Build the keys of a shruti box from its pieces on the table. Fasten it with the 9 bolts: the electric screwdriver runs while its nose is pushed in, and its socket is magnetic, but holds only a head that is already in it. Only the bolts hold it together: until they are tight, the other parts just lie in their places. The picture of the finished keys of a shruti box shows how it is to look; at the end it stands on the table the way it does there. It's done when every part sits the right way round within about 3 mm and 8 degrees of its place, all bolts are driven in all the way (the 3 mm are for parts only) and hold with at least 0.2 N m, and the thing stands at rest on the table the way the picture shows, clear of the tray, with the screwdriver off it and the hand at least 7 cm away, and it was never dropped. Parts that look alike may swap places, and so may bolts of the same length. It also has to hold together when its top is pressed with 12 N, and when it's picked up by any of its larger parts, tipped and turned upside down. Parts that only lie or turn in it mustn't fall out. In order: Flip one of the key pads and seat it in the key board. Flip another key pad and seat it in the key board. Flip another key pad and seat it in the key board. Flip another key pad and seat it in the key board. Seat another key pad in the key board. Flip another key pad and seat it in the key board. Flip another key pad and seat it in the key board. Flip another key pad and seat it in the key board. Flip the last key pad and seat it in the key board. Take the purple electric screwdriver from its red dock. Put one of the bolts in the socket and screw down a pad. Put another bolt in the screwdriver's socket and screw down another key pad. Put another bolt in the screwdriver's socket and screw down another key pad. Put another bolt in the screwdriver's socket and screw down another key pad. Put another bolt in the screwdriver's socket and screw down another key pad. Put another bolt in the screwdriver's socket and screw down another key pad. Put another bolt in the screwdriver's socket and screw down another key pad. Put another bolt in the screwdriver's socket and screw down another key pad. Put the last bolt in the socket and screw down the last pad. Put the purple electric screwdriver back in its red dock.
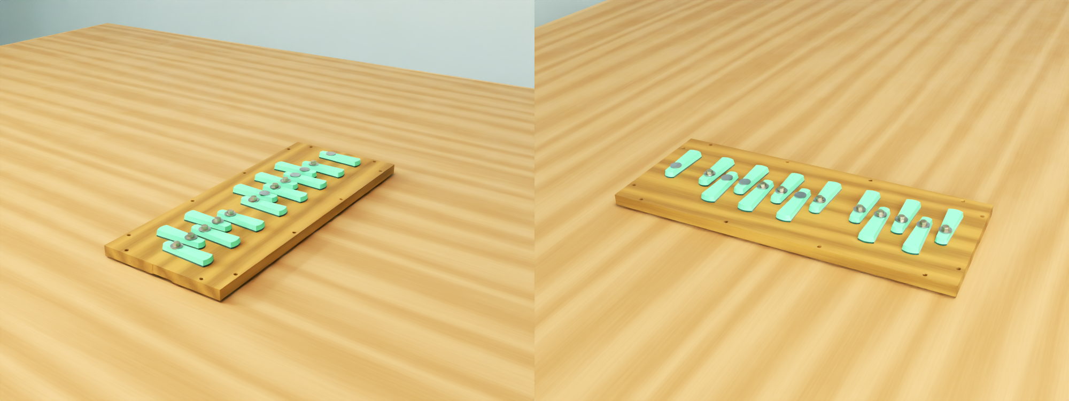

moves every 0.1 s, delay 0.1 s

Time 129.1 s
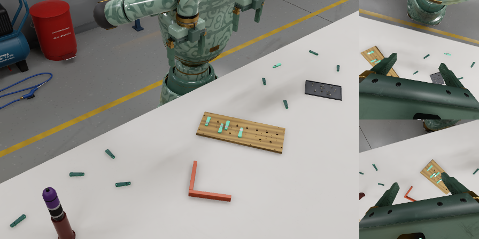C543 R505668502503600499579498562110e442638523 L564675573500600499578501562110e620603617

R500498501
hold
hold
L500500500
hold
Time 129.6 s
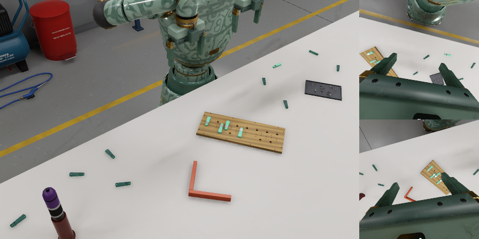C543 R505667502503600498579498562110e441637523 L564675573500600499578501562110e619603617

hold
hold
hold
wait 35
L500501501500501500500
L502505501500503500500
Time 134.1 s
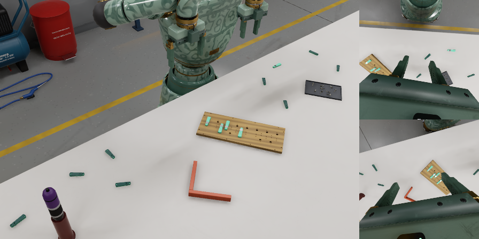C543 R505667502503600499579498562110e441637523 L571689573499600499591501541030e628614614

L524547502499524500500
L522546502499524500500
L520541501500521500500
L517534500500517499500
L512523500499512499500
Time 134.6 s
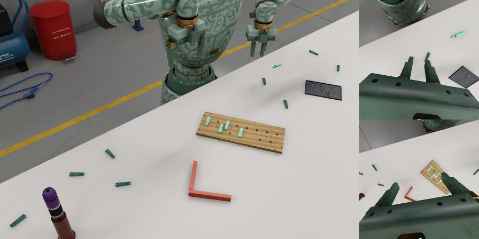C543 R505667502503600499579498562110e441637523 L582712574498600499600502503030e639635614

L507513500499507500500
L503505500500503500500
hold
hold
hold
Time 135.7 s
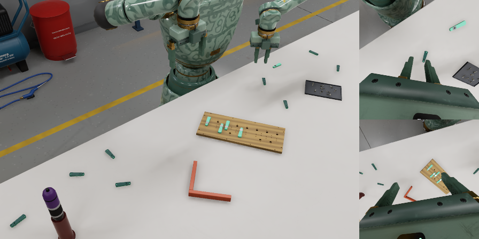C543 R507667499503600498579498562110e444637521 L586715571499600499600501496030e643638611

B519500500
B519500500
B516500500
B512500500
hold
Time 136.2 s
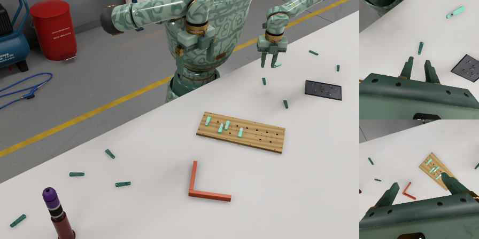C543 R513668492503600499579498562110e449637514 L592716564499600499600501496030e648638604

hold
hold
hold
hold
hold
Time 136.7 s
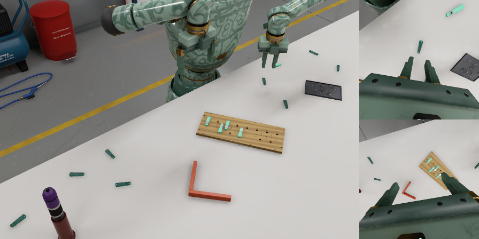C543 R513668492503600499579498562110e449637513 L592715564499600499600501496030e649638604

hold
hold
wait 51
L500501500
L499504500
L499508501
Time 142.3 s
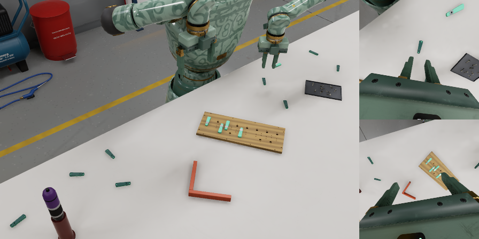C543 R513667492503600498579498562110e449637513 L592716564499600499600501496030e648639604

L499513501
L499517501
L499519501
L499518501
L500516501
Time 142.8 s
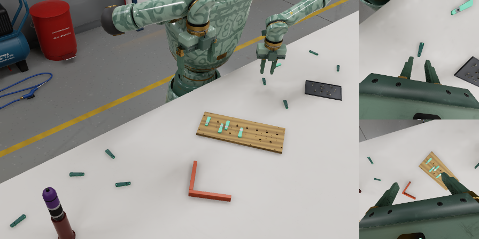C543 R513667492503600499579498562110e449637513 L592725564499600499600501496030e648645602

L500512500
L500507500
hold
hold
hold
hold
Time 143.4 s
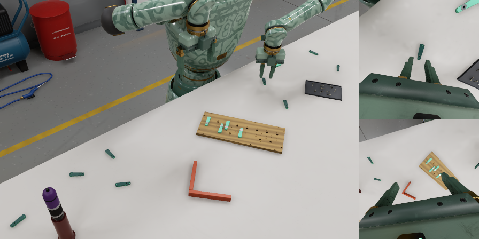C543 R513667492503600499579498562110e449637513 L592729564499600499600501496030e648648601

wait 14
L500500500500500500497
L500502500
L500504500500500500497
L500508501
L500512501499500500497
L500513501
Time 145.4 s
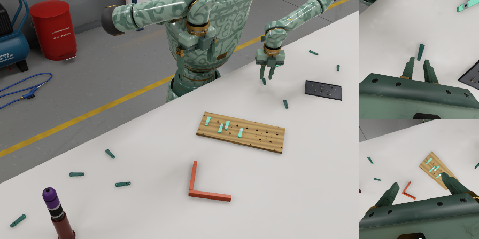C543 R513667492503600499579498562110e449637513 L592731564499600499600501496022e648650601

L500512501500500500497
L500509501
L500507501
L501504501
L501502500
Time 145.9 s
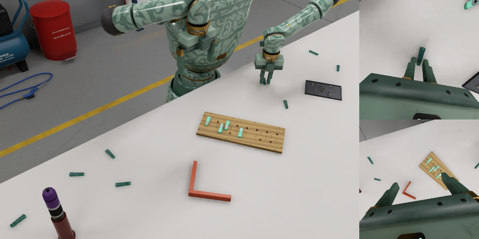C543 R513667492503600499579498562110e449637513 L592736564499600499600501496019e648653601

L500501500
L500500500500500500503
hold
L500499500500500500497
hold
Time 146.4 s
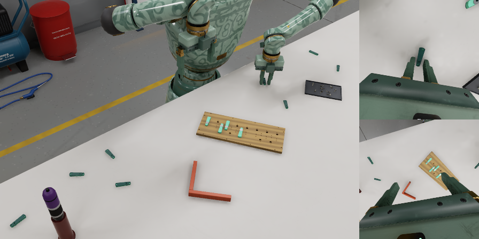C543 R513667492503600499579498562110e449637513 L592737564498600499600502496022e648654601

hold
L500500501500500500497
hold
L500500501500500500497
hold
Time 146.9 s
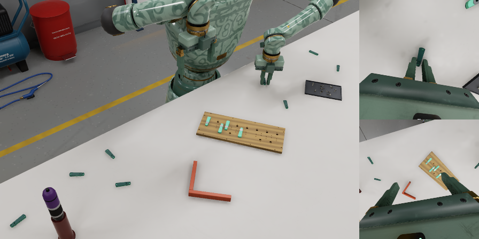C543 R513667492503600499579498562110e449637513 L592737564498600499600502496013e648654601

L500499500500500500497
hold
L500499500499500500497
hold
hold
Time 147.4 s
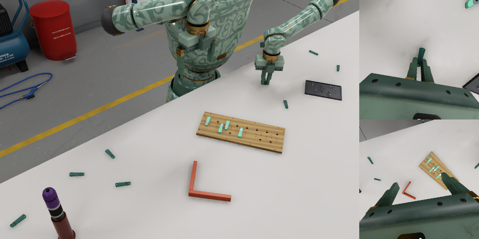C543 R513667492503600499579498562110e449637513 L592737564498600499600502496011e649654601

L499500501
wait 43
R501499500 L500499500500500500497
R506500500501497498500 L500496500500500500497
R514500500503493495500 L500493500500500500497
R525501498504488492500 L500487500500500500497
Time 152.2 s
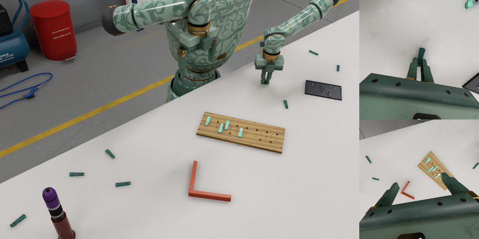C543 R516668492506600501575495565110e451637513 L592736564498600499600502496011e649653601

R535501497506483489460 L500481500499501501497
R543502498507478485460 L500477499497504504497
R548502498506476481460 L500477497494508507497
R549502500505475479460 L501479495490513510500
R547503501504475479464 L502480492486516512500
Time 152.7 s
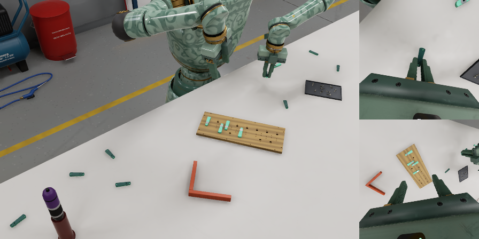C543 R539669491529594519540470586037e461639506 L592725563489599491598510484011e654650609

R545504504503476478500 L502480491483518514500
R543505506502477476500 L502479491482519515500
R540505509500479475500 L502479491480519514500
R537506512499480474500 L501478492479518513500
R534507516498480473500 L502478492477517511500
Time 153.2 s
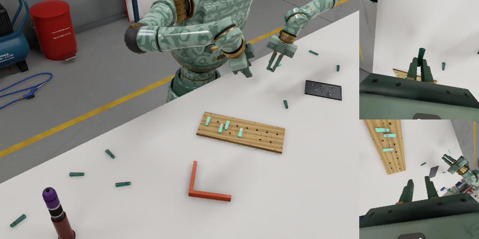C543 R561672494553575539487461591030e469649502 L593714558458585468582520447011e663660629

R532508518497481473500 L503478492476516511500
R529509521496483472500e501524499 L502478493475515510497
R526510525495485471500 L502477493474514510500
R523511529494486471500 L502477493473513509500
R522512532493487470500 L502476493473511508500
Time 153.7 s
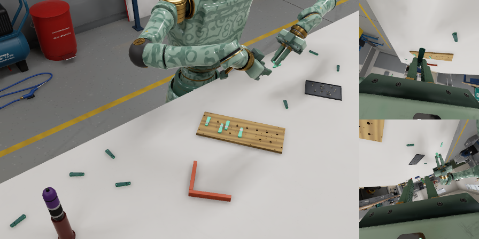C543 R576677505568550553449482584030e471659501 L595703554436560451564505423011e665669643

R520514534493489469500 L503476493472509508500
R518515536493491469500 L503476493471508508497
R515516538492492469500e501547514 L504476493471507507497
R514516538491494470500 L503476493471505506497
R514515535493496473500 L501478492474503506497
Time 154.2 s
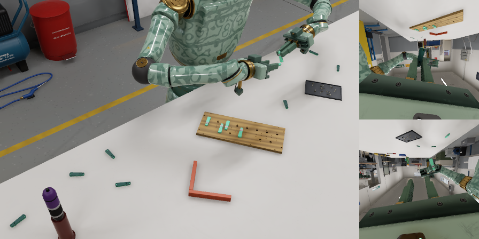C543 R586684523577518561436526572030e471679505 L597690550423523441552470420011e661683652

R514513531494498478500 L498483491478502506497
R514509525496499485500 L494488491484502504497
R512505519498500491500 L490493491491501503497
R508502512 L490496493496500501497
R505500506 L492499495499500501497
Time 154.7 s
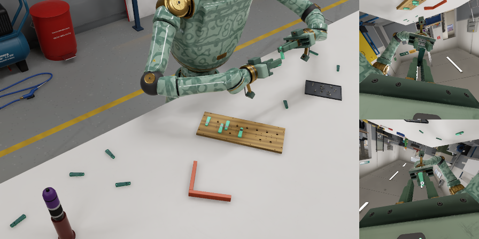C543 R593689537578499563446550568030e477699513 L594683545420500440553450431011e654697648

R502499503 L495500498500500500497
L498500499500500500497
L499499500500500500497
L500499500500500500497
L500500501500500500497
L500500501500500500497
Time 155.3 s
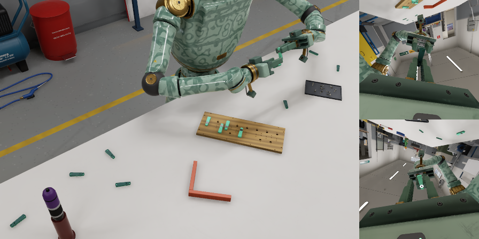C543 R594689538578499563446550568030e478699513 L593684544420499440553450431011e653698647

L499500501500500500497
L499499500500500500497
L500499500500500500497
L500499500500500500497
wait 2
L499500501500500500497
hold
L500500501500500500497
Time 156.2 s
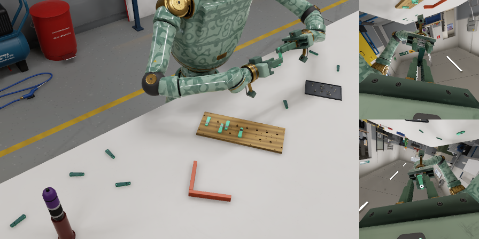C543 R594689538578499563446550568030e478699513 L593684544420499440553451431011e653698647

L500499500500500500497
hold
L499499500500500500497
L500500501500500500497
L500500501500500500497
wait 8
L499499500500500500497
L499499500500500500497
L500499501499500500497
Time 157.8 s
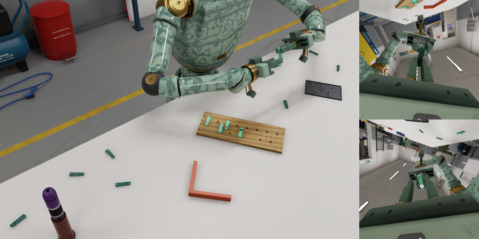C543 R594689538578499563446550568030e478699513 L593684544420499440553451431011e653698647

hold
L500500501500500500500
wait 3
R501500501
R502500502 L499499500
R504499504499500501500
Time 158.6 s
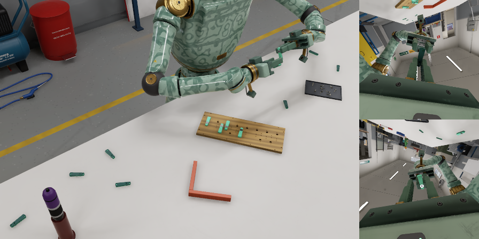C543 R594689538578499563446550568030e478699513 L593684544420499439553450431011e653698647

R506499506499501501500 L500499500500500500497
R507500507500501501500
R506500507
R504500505 L499500501
R503500503
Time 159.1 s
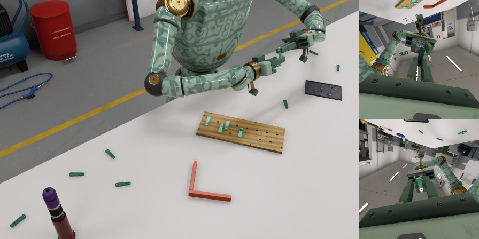C543 R597689541578501562445549568030e481699512 L593683544420499439553451431011e653698647

hold
hold
R500500501500500500480
hold
hold
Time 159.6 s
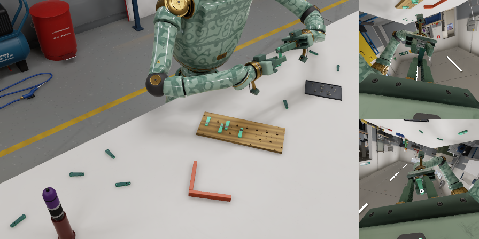C543 R598689541578500562446549568016e481699512 L593684544420499439553451431011e653698647

L500499500
hold
R499499500499500500496
R499499500499500500504
hold
R500500501
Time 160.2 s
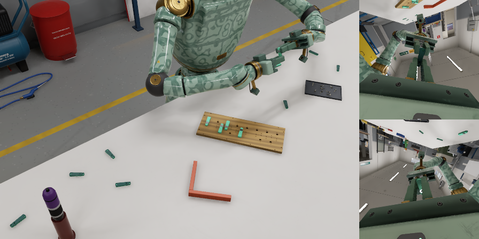C543 R598689541578501562446549568013e481699512 L593684544420499440553451431011e653698647

hold
L500499500500500500497
hold
hold
R499500501
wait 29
L500499501500500500515
L500499501500500500513
hold
L499500500
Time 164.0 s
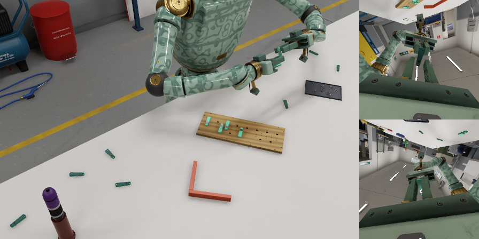C543 R598689541578501562446549568013e481699512 L593683544420499440553451431024e653698647

hold
R498500498500500501500 L502500502
R496501494498500502500 L505500504
R493505484494500506500 L508500506501500499500
R491511475490500511500e493473485 L511502506504500499500
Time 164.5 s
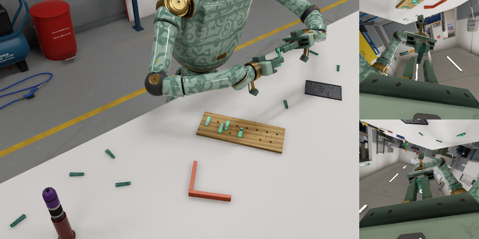C543 R596690538578506562444550566013e480696511 L595684545420500440552451430024e654697649

R491519464485499518500 L511506503511499498500
R492524455481499523500 L509510498517498497500e516472498
R491526450479499526500 L507513493524497496500
R490526448477499527500 L505515489529496494500
R490525448477499527500 L503516487530494493500
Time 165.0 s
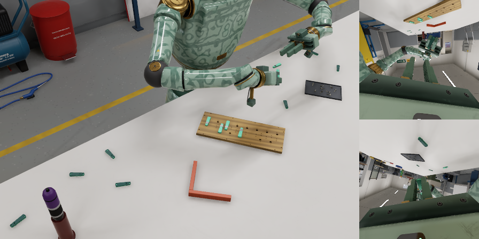C543 R592703515564555553424542549013e484678501 L599690543423526441553474419024e661683646

R490525448477499527500 L504517487531492492500
R490524449477498528500 L504517488531490492500
R489522448477498528500 L505517487530488492500
R488522448477498527500e541477500 L505516487529486491500
R489522451479497526500 L504515488528485490500
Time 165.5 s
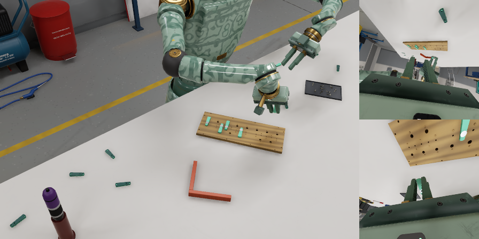C543 R586716487525594524407517533013e502665499 L602699536440565453567510427024e663663629

R491522459482497522500 L504515489526484489500
R493523470486498516500 L505516490525483488500
R496522482492499509500 L505514489524481488500
R498520492496499505500 L505513489523480487500
R500515498 L505513489521480485500e468469459
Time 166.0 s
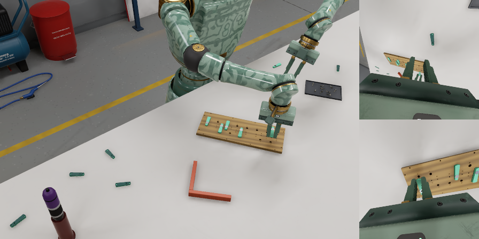C543 R583727472500600505404499529013e515664502 L605707531464589472587521456024e656650613

R501509500 L505512490520480484500
R500505501 L505510491517481485500
L504508493513483487500
L503506495509488490500
L501503496505493493500
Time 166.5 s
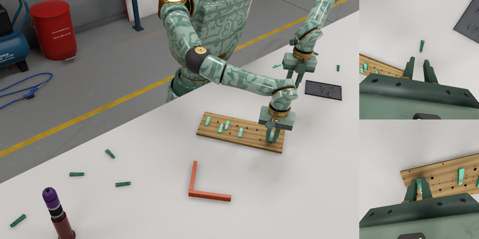C543 R583730472499600504404498529013e517666502 L608713526496600497600504494024e636638592

L500501498
L500500500500499499500
hold
hold
hold
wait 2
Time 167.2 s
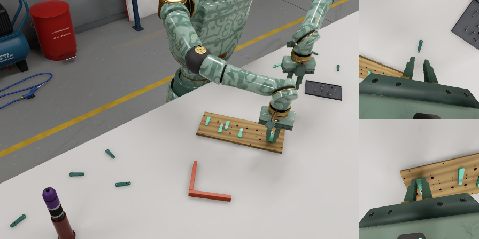C543 R583730472499600504404498529013e517666502 L608713525499600498600501497024e634638590

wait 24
R500500500
R501502500
R501504501500501500500
R501506501
R500506501
R499505501
